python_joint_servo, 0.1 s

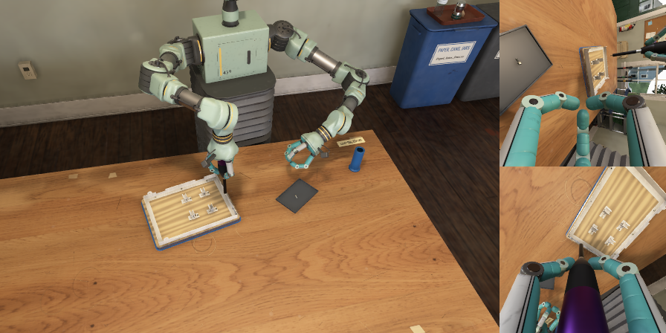R joints 112 26 -111 68 -102 108 -6, 598 -210 237, -3 -1 -100, -99 -15 3, 24, tips 0 -22 145, 17 8 144, -17 8 144. L joints 64 45 -72 97 -77 50 -48, 535 59 128, 12 -87 -47, 37 -40 84, 12, tips 0 14 133, 12 -7 133, -12 -7 132. Torso joints 295. Base. Camera 1419 -430 1165, -64 24 -73, 34 94 2
right.servo_j([1.954, 0.462, -1.941, 1.181, -1.778, 1.882, -0.104])
right.gripper.move(0.024)
right.move_thumb(0.000, -0.022, 0.145)
right.move_index(0.017, 0.008, 0.144)
right.move_middle(-0.017, 0.008, 0.144)
left.servo_j([1.126, 0.784, -1.264, 1.687, -1.335, 0.876, -0.841])
left.gripper.move(0.012)
left.move_thumb(0.000, 0.014, 0.133)
left.move_index(0.012, -0.007, 0.133)
left.move_middle(-0.012, -0.007, 0.132)
torso.move(0.295)
base.move(0.000, 0.000, 0.000)

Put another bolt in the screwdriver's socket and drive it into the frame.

right.servo_j([1.908, 0.487, -1.976, 0.990, -1.794, 1.904, 0.046])
right.gripper.move(0.009)
right.move_thumb(0.002, 0.003, 0.130)
right.move_index(-0.014, -0.014, 0.116)
right.move_middle(0.006, -0.005, 0.128)
left.servo_j([1.253, 0.755, -1.385, 1.662, -1.425, 0.921, -0.330])
left.gripper.move(0.011)
